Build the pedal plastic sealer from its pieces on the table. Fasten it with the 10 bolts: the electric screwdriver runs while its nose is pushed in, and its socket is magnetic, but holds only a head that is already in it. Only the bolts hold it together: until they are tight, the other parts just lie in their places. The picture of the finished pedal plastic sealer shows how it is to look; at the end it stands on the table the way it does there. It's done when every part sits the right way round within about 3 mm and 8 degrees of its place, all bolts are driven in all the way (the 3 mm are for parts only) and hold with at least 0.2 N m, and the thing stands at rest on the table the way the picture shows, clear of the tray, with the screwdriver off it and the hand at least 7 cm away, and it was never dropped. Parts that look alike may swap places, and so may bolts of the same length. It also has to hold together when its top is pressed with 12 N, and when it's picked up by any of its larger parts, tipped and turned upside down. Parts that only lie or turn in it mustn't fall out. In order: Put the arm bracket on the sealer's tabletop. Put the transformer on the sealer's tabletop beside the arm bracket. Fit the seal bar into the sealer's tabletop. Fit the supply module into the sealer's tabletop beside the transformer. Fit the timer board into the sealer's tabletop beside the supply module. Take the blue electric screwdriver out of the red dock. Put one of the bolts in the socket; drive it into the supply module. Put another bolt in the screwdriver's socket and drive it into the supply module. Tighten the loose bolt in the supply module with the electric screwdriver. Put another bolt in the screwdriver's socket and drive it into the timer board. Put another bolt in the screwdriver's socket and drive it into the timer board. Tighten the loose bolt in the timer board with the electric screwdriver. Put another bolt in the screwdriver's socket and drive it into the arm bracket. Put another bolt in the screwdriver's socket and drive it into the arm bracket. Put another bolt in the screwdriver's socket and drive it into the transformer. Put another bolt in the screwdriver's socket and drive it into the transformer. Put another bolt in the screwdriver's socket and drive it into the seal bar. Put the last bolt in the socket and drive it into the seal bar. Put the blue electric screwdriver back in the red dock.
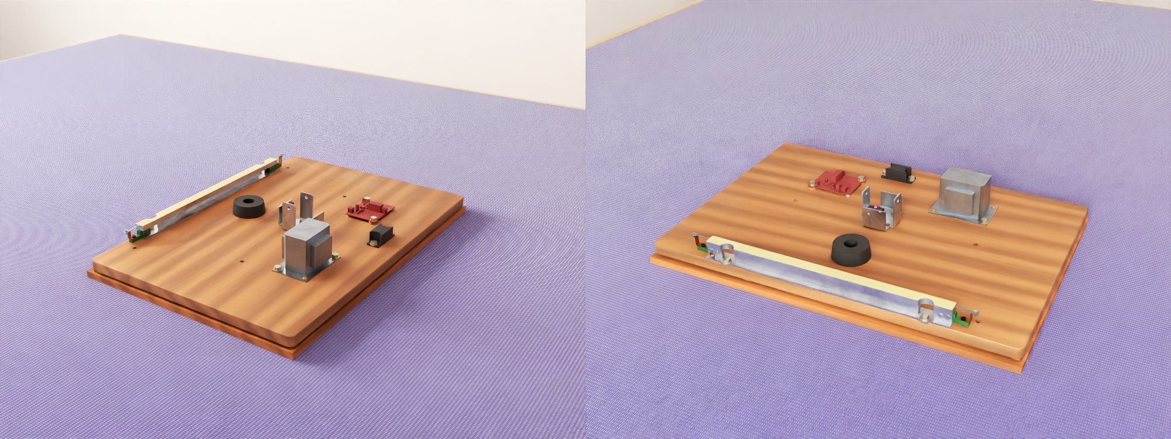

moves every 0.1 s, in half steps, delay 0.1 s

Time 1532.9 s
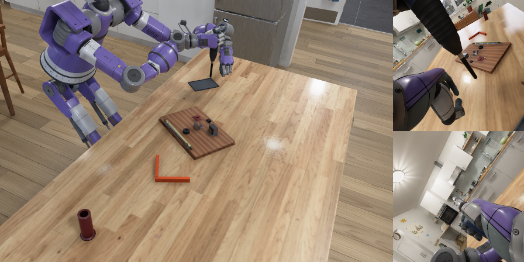C538 R542648635570492571571495430000t566595580i522537577m505535575r489532573e445679566 L547703633500600500482500598002t518465607i518441608m506457574r490460566e483684681

R485498483498504501500e494502483
R475498468498508501500
R467498454498510501500e482512464 L496500497
R459500438498512501500e474516453 L490502489500498500500
R453500430500514500500e466516448 L480504479500496500500
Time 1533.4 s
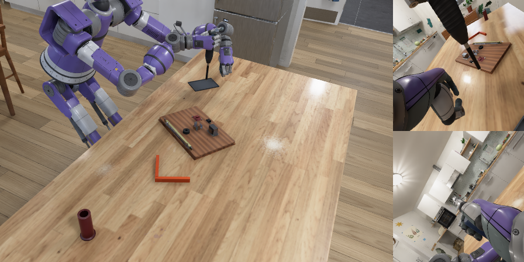C538 R535648625575493566566494425000t566595580i522537577m505535575r489532573e441682558 L546703632500600500482500598002t518465607i518441608m506457574r490460566e483684681

R450498424500516500500 L467510463500496500500
R452496424498516501500e463514449 L455514447500494500500
R451498422498516501500e454526458 L441520433500492500500
R450498420498516501500 L434520424500490500500e463546467
R449498418500516500500 L432520420500490500500
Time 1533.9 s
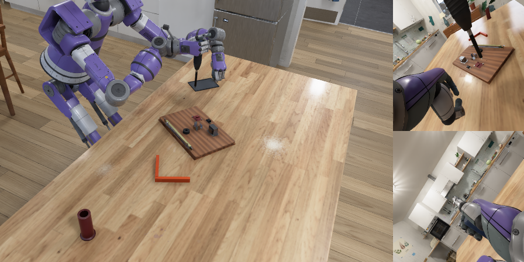C538 R522648605583493555555494416000t566595580i522537577m505535575r489532573e430687547 L534707618500600500476500597002t518465607i518441608m506457574r490460566e476693677

R453500416500518500500 L432520416500490500500
R455506420500516500500 L435516417500490500500
R455514420498516501500e440512457 L430516417500490500500
R454524423498516501500 L429518417500488500500e471522470
R454530427500516500500e426528479 L428522420500490500500e478516480
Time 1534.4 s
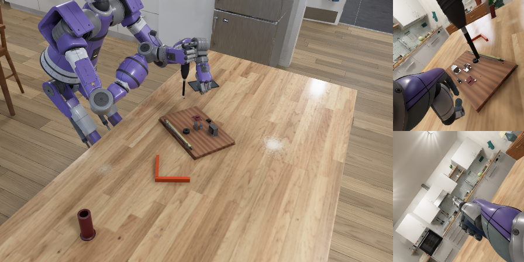C538 R510651584590493543542494410000t566595580i522537577m505535575r489532573e415691536 L516712597500600501466499594002t518465607i518441608m506457574r490460566e468701667

R453536430500514500500 L429524419498490501500e487508484
R452540432500514500500e414532490 L429522419498490501500e495502482
R457542439498514501500e419530499 L439516428500490500500e506494486
R466546452499510503500e426534513 L451512444500492500500e512490489
R477546469500508500500 L467508461e510492493
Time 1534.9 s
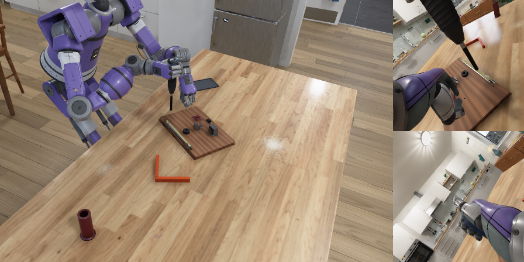C538 R499662567594493532532494405000t565595580i522537577m505535575r489532573e393699535 L499717578500600501458499591002t518465607i518441608m506457574r490460566e467701663

R486546480e449532528 L478508475498498501500
R493538490e462530535 L491502487e503498496
R496532497
R501524502
R501514502e493512517
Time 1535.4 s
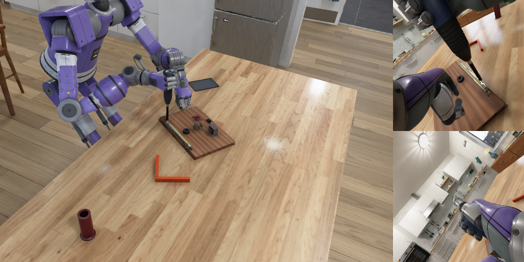C538 R497671565595492530530494405000t565595580i522537577m505535575r489532573e384705541 L497717575500600500457500590002t518465607i518441608m506457574r490460566e468700662

R500506500499502503500
hold
hold
hold
hold
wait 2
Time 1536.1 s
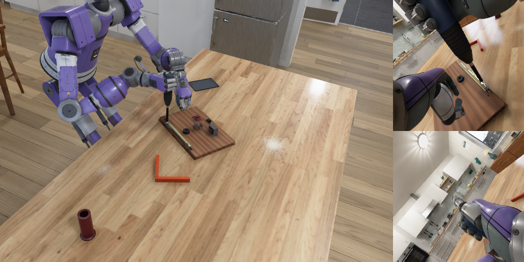C538 R497672565595492529529494404000t565595580i522537577m505535575r489532573e384707543 L497717575500600500457500590002t518465607i518441608m506457574r490460566e468700662

hold
R500500500
L498500501
hold
hold
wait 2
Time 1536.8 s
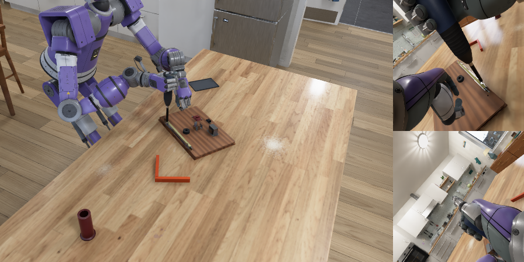C538 R497672565595492529529494404000t565595580i522537577m505535575r489532573e384707543 L496717575500600500457500590002t518465607i518441608m506457574r490460566e468700662

hold
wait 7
L500500500
hold
hold
hold
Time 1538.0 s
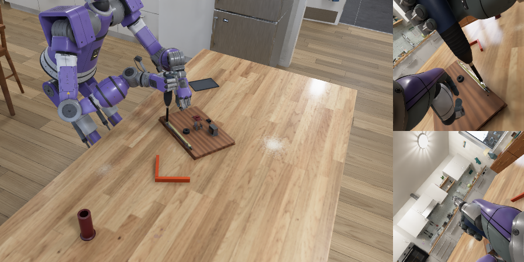C538 R497672565595492529529494404000t565595580i522537577m505535575r489532573e384707543 L496717575500600500457500590002t518465607i518441608m506457574r490460566e468700662

hold
hold
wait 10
R498502501
R498508501
R498510501e488508515
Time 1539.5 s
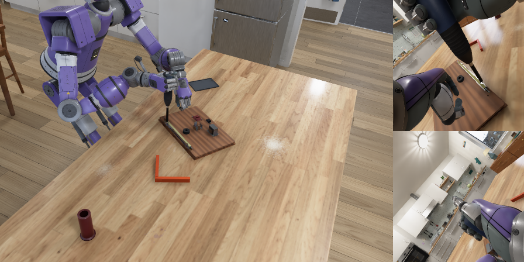C538 R497673565595492529529494404000t565595580i522537577m505535575r489532573e383707544 L496717575500600500457500590002t518465607i518441608m506457574r490460566e468700662

R500508500
R500506500e491510518
hold
hold
hold
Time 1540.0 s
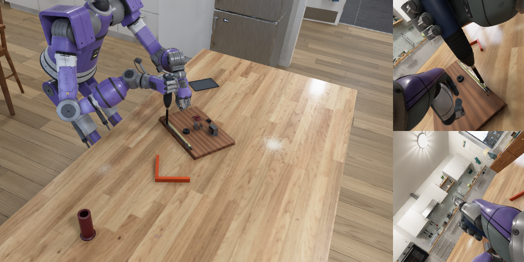C538 R497675565595492529529494405000t565595580i522537577m505535575r489532573e381709547 L496718575500600500457500590002t518465607i518441608m506457574r490460566e468700662

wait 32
R498500501
hold
R497502499
hold
hold
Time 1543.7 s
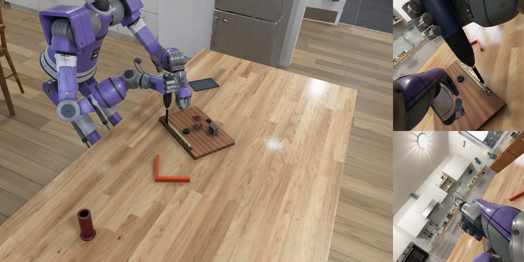C538 R497675565595492529529494404000t565595580i522537577m505535575r489532573e381709547 L496717575500600500457500590002t518465607i518441608m506457574r490460566e468700662

R501500502
hold
R504500503
hold
R504498503
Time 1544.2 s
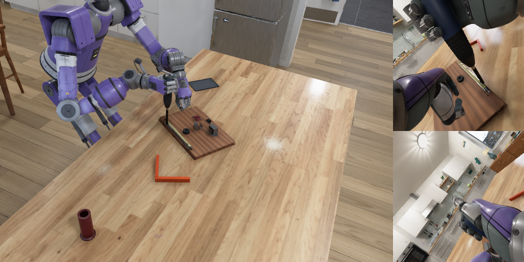C538 R497675565595492529529494404000t565595580i522537577m505535575r489532573e381709548 L496717575500600500457500590002t518465607i518441608m506457574r490460566e468700662

hold
R502498499
hold
R500498500
hold
R497500504
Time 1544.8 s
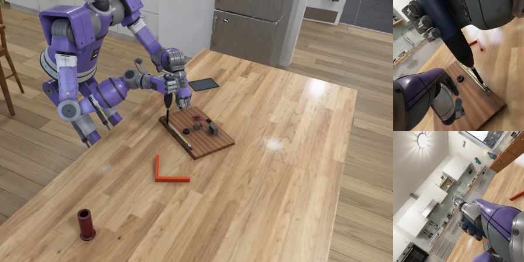C538 R497675565595492529529494404000t565595580i522537577m505535575r489532573e382709548 L496717575500600500457500590002t518465607i518441608m506457574r490460566e468700662

hold
hold
hold
R499500498
hold
R499502498
